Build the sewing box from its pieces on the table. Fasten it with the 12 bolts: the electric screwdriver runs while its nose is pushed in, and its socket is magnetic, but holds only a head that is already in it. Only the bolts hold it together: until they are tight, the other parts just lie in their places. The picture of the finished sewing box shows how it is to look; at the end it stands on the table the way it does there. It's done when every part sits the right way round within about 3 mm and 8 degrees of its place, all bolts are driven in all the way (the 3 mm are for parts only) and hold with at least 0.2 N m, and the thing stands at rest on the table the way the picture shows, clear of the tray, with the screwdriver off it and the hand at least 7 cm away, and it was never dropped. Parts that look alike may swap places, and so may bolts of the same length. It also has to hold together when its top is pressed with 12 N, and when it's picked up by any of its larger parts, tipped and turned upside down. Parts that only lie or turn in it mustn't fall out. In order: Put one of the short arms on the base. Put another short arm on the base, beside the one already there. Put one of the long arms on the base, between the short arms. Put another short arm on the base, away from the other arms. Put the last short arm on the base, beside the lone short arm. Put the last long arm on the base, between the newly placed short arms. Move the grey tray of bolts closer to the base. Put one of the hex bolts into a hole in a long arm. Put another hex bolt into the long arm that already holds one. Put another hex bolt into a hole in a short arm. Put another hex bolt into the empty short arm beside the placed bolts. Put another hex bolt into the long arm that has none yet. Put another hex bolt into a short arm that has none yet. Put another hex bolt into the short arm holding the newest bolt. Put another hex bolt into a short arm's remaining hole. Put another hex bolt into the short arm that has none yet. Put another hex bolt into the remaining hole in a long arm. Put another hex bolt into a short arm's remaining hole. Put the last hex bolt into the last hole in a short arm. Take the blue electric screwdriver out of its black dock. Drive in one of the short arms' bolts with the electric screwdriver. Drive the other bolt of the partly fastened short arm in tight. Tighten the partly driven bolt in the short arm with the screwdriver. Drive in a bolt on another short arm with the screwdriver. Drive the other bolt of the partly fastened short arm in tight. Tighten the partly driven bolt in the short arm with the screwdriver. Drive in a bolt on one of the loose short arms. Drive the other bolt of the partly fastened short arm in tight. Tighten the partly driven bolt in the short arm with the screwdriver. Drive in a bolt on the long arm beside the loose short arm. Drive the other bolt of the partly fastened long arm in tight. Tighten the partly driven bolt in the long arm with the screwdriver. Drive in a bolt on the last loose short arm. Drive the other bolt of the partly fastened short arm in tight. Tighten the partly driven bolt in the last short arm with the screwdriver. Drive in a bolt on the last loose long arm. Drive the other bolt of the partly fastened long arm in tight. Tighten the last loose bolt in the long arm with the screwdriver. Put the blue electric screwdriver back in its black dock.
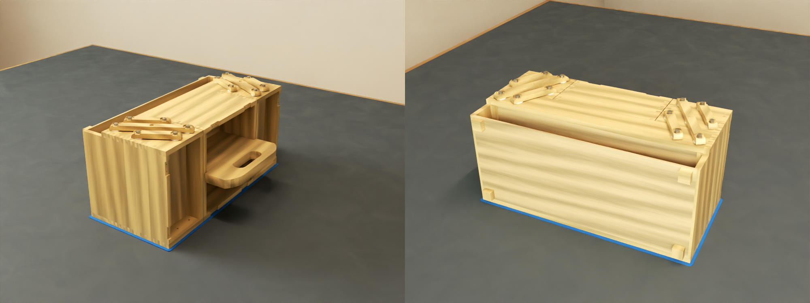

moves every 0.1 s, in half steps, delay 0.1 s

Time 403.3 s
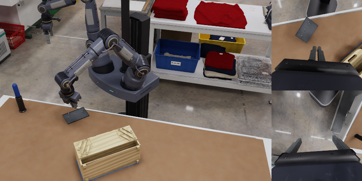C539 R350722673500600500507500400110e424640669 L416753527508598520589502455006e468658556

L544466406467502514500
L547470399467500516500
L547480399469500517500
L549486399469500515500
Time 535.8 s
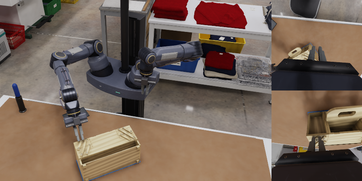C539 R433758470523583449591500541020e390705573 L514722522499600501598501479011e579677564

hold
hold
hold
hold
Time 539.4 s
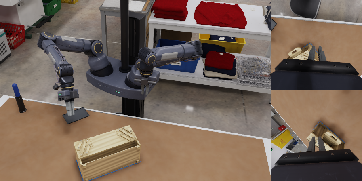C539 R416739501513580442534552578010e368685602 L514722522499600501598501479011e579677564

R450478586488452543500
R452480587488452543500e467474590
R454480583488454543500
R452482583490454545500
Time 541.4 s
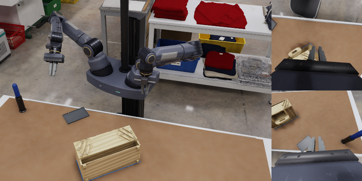C539 R377729570494571430400501509010e362690687 L514722522499600501598501479011e579677564

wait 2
B499505500
B495518501
R504496501500500502500 B492532501
B490540501
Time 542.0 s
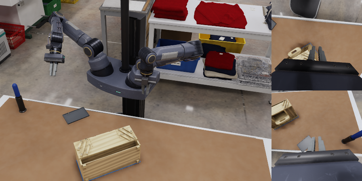C539 R381729569494571430400501509010e369690686 L518722521500600501598500479011e586677562

B490538501
R500500502 B493527501
hold
hold
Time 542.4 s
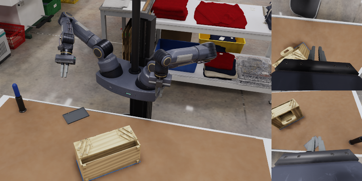C539 R396729566493571430400500509010e381690683 L534722518499600501598501479011e598677560

hold
hold
hold
hold
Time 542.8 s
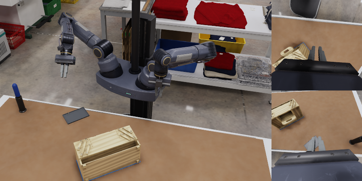C539 R395729566494571430400500509010e380690683 L533722518499600501598501479011e597677560

hold
hold
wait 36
R500504502
R500512502
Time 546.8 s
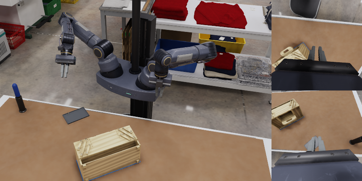C539 R395729566494571430400500509010e380690683 L533722518499600501598501479011e597677560

R500526502
R500544500
R500562500
R500576500
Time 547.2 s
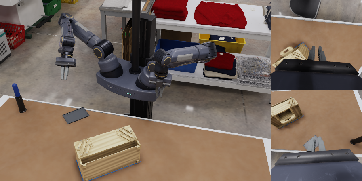C539 R395736566494571430400500509010e379691682 L533722518499600501598501479011e597677560

R500582500
R502586500e475542483
R504588503
R504586503e472578489
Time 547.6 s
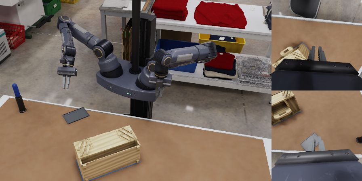C539 R395755565494571430400500509010e374700679 L533722518499600501598501479011e598677560

R503586505
R501586504
R499582504e490594498
R500580502
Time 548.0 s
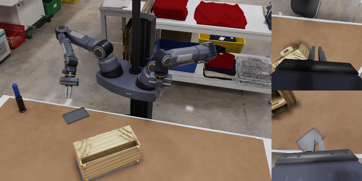C539 R395773566494571430400500509010e370719678 L533722518499600501598501479011e598676560

R499572504
R497558504500500502500
R499542504
R500526502
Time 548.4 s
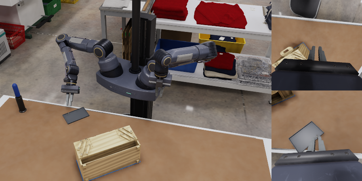C539 R395787566493571429400500509010e371732679 L533722518499600501598501479011e598676560

R500512502
R500504502
hold
hold
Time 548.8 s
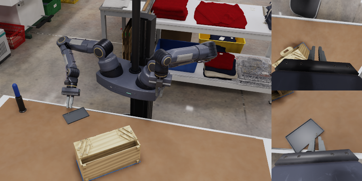C539 R395790566493571430400499509010e372734679 L533722518499600501598501479011e598676560

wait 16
R500496500
R500494500502500500503
R502488502510500500500
R502486502519500497500
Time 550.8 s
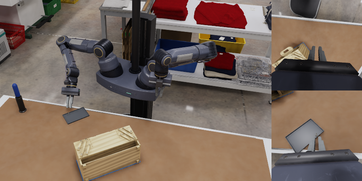C539 R395789566493573432400499509010e370730677 L533722518499600501598501479011e598676560

R502486500531500498500
R502488500542502495500e470408407
R502490498550502495500 Le500500500
R502492498556500496500
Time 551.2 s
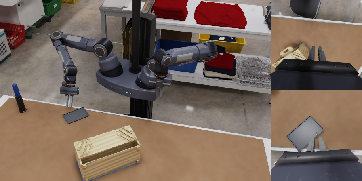C539 R395787566495589455400500510013e364712660 L533722518499600501598501479011e598675560

R503496496558500496500e497448386
R503492496554500496500
R504502499543500496500
R504508501533500496500
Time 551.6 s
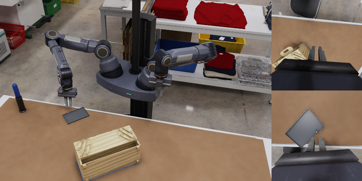C539 R395786565498599487400500510013e364705642 L533722518499600501598501479011e597677560

R502516502519500497500
R500518502508500499500
R500512502
R500506500
